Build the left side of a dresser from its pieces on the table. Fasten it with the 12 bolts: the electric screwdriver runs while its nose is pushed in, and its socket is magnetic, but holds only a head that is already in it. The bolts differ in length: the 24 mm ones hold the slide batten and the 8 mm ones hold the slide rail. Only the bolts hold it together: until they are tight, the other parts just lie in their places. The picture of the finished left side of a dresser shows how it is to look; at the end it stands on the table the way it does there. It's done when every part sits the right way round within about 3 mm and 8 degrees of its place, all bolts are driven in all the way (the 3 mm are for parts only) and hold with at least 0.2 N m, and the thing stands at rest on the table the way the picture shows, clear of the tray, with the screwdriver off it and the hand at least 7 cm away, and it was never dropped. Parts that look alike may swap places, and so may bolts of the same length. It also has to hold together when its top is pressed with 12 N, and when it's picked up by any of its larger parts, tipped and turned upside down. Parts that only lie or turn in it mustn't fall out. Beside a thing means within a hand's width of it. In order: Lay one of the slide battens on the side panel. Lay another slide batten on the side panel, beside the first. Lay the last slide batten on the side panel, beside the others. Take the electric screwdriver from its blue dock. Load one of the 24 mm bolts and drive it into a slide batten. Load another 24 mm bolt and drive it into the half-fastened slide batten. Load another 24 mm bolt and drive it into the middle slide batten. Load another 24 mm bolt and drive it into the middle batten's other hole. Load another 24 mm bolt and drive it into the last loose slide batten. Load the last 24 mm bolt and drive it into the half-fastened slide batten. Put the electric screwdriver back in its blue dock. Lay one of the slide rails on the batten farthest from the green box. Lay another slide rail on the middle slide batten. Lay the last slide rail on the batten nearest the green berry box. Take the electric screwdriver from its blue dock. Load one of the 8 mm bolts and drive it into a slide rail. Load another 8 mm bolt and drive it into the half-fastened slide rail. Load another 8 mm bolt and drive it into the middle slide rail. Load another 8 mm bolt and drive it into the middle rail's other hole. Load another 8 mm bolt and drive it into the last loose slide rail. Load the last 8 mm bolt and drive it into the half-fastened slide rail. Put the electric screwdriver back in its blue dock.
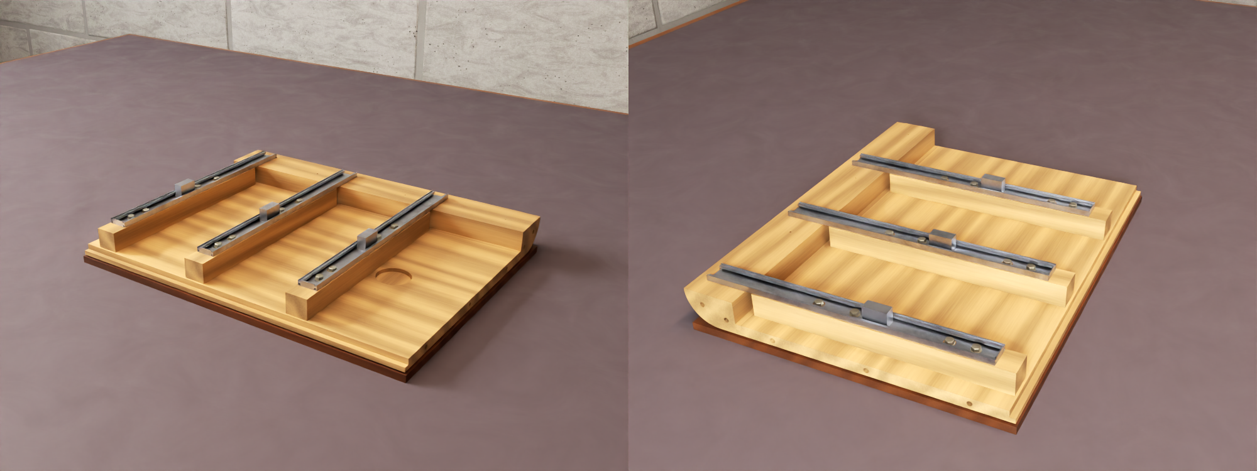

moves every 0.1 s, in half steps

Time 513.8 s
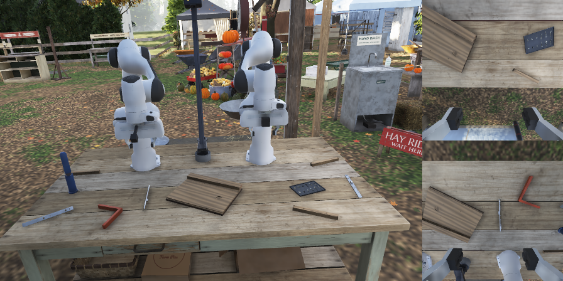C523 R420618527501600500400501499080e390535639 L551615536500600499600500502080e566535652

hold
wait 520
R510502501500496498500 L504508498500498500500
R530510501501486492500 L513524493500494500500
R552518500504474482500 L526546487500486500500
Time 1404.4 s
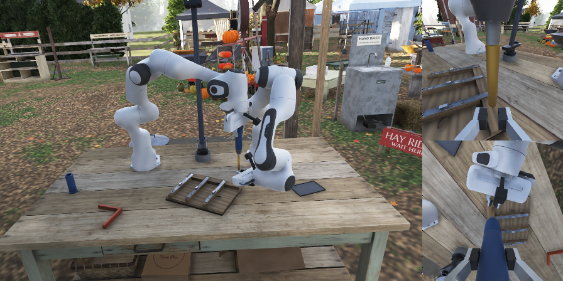C523 R526621557502600500444501417032e420550611 L527669556436519574576500565014e577563585

R491492505 L540484462
R479494512 L558472450
R460500501500504500500 L575460446
R440508479500512500500 L584452451
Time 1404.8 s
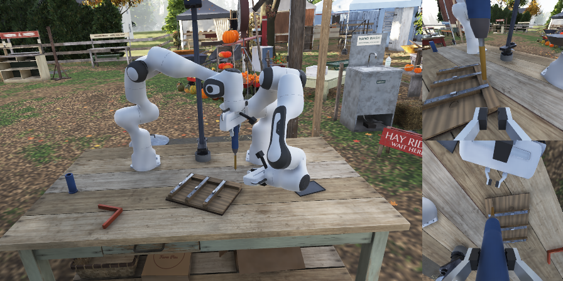C523 R520621557502600500442501418032e417547614 L540663546436519574576500565014e580565585

R425520453500520500500 L588448456
R422524441500524500500 L585446459
R425526437500528502500 L585448461
R425524437500530502500 L587448462
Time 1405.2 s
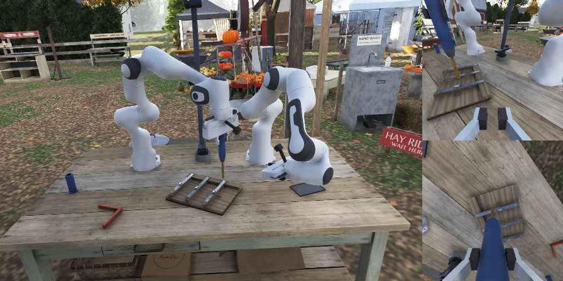C523 R506625546502600499430501429032e411544615 L556653538436520574576500565014e586566586

R426526439500530500500 L585450461
R427526435500528500500 L579452463
R436532442500524500500 L562460471
R449538454500518500500 L543472479
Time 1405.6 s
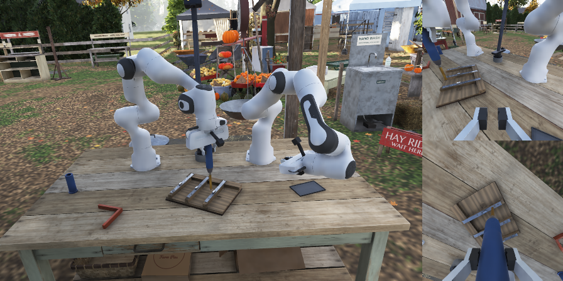C523 R489633532502600499416501446032e408544613 L574642530436520574576500566014e591569585

R467540472500510502500 L523484489
R485534486500504502500
R496522498
R500508500
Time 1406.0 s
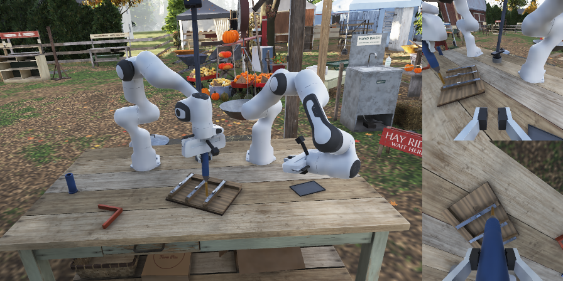C523 R486639529501600499414500449032e408545610 L576641529436519574576500565014e593571584

hold
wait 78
R500500500
R500504502
R500508504
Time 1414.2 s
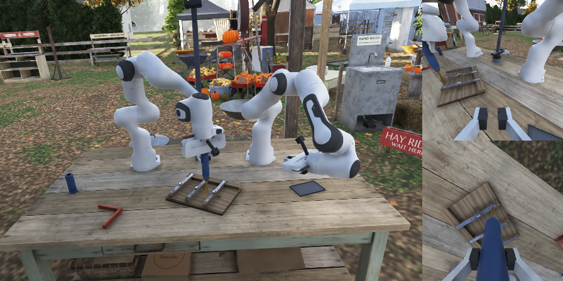C523 R486640530501600499414500449032e408545610 L576641529436519574576500565014e593571584

R500508504
R500508502
R500508500
R500510500
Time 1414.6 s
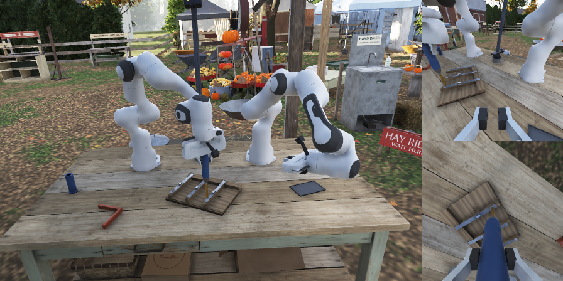C523 R486642530501600499414500449032e408546609 L576641529436519574576500565014e593571584

R500506500
R500504500
R500502500
hold
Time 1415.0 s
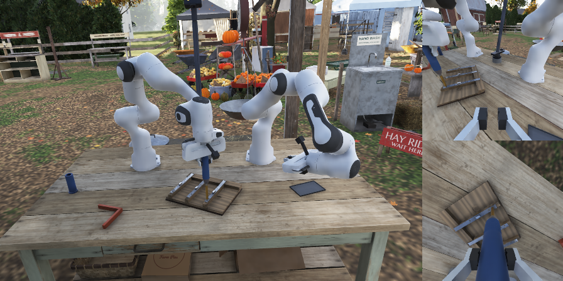C523 R486644530501600499414500449032e408546609 L576641529436519574576500565014e593571584

R500502500
R500502500
R498504500
R498504500
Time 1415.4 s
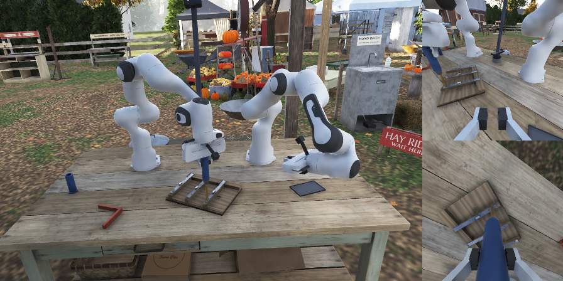C523 R486645530501600499414500449032e408546609 L576641529436519574576500565014e593571584

R500506502
R500504502
R500506502
hold
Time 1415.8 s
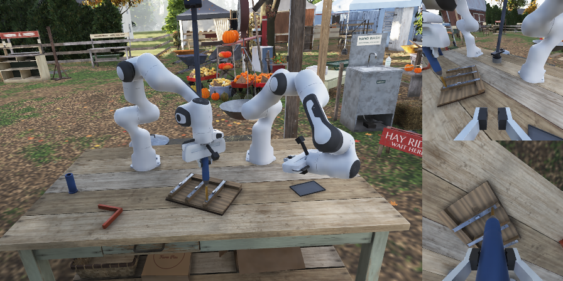C523 R486645530501600499414500449032e408546609 L576641529436519574576500565014e593571584

hold
hold
hold
hold
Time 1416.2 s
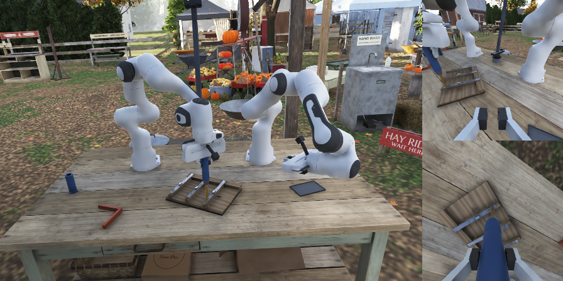C523 R486645530501600499414500449032e408546609 L575641529436519574576500565014e593571584

hold
hold
hold
hold
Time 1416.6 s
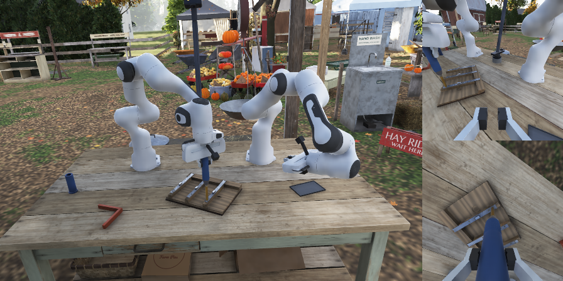C523 R486645530501600499414500449032e408546609 L575641529436519574576500565014e593571584

hold
hold
hold
hold
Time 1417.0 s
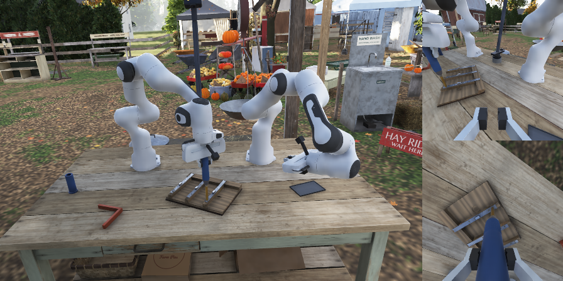C523 R486645530501600499414500449032e408546609 L575641529436519574576500565014e593571584

hold
hold
R500506502
R500508502
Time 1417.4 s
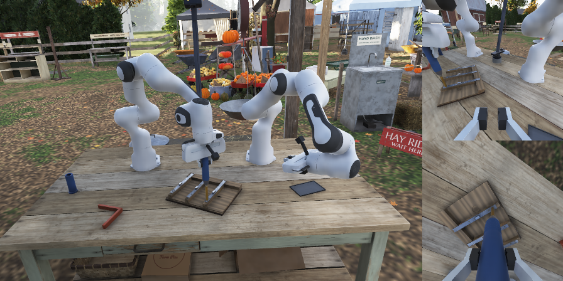C523 R486645530501600499414500449032e408546609 L576641529436519574576500565014e593571584

R502510502
R502510502
R500510502
hold
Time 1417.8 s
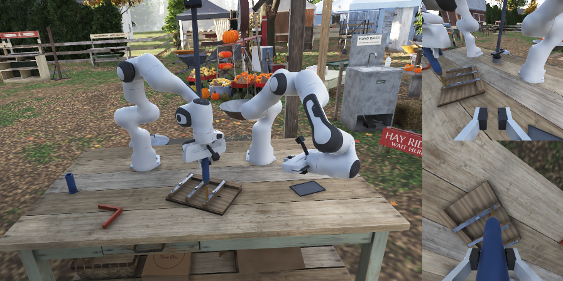C523 R486646530501600499414500449032e409547608 L575641529436519574576500565014e593571584

hold
hold
hold
R498508502
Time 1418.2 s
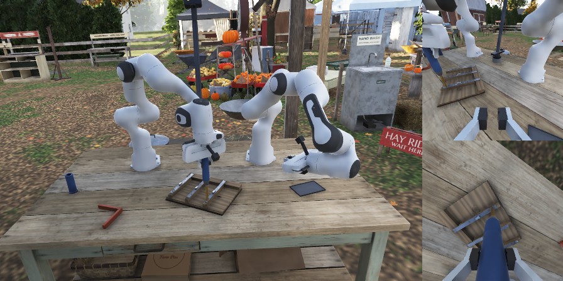C523 R486646530501600499414500449032e409547608 L576641529436519574576500565014e593571584

hold
hold
R500508500
hold
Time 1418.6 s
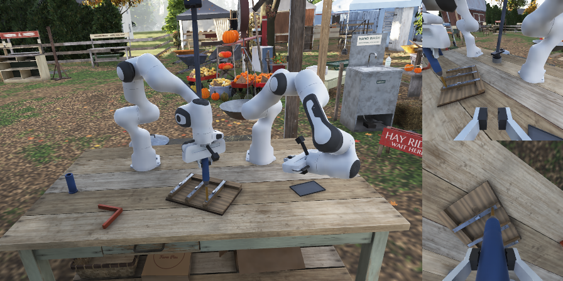C523 R486646530501600499414500449032e409547608 L576641529436519574576500565014e593571584

R498510502
hold
hold
R500508500
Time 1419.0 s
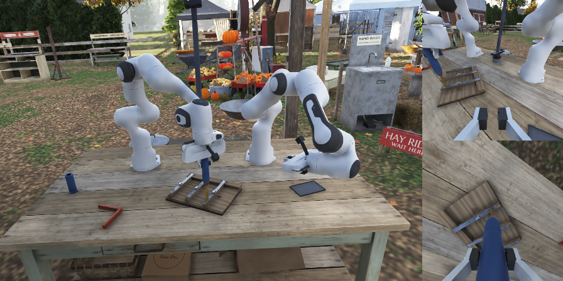C523 R486646530501600499414501449032e409547608 L576641529436519574576500565014e593571584

hold
hold
hold
hold
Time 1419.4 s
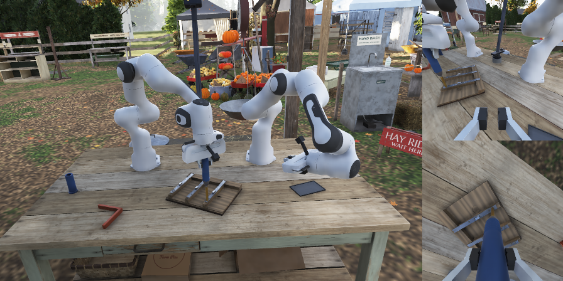C523 R486646530501600499414500449032e409547608 L576641529436519574576500565014e593571584

hold
R500510502
hold
hold
